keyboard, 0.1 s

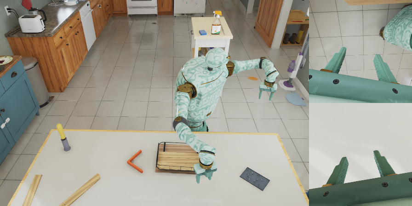R 220 1137 814, 0 100 0, 95 0 30, 57. L 785 1123 1506, 1 100 0, -94 1 33, 62. Base. Camera 1305, -2 60 80, 100 4 0

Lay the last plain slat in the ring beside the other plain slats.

B -4 -5 -0.1
